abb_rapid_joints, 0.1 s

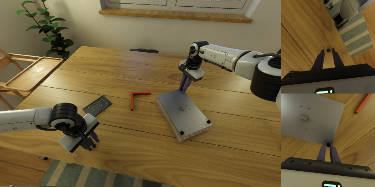R joints 85 15 -112 33 -73 73 -103, 635 -237 834, 0 0 -100, 87 50 0, 16. L joints 63 60 -95 129 -118 78 -48, 307 228 798, 0 0 -100, -86 51 0, 33. Torso joints 385. Base. Camera 147 3 1350, 65 2 -76, 4 -100 0
T_ROB_R: MoveAbsJ [84.6,14.7,-112.0,32.9,-72.9,73.0,-103.4], vmax, fine, tool0;
T_ROB_R: g_MoveTo 16.0;
T_ROB_L: MoveAbsJ [63.5,59.9,-94.7,128.8,-118.3,77.5,-47.6], vmax, fine, tool0;
T_ROB_L: g_MoveTo 32.9;
Set_torso [385.0];
Set_base [0.0,0.0,0.0];

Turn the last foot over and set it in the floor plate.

T_ROB_R: MoveAbsJ [84.6,14.7,-112.0,32.8,-72.9,73.0,-103.4], vmax, fine, tool0;
T_ROB_R: g_MoveTo 14.0;
T_ROB_L: MoveAbsJ [63.3,58.6,-95.5,129.8,-121.3,79.7,-44.8], vmax, fine, tool0;
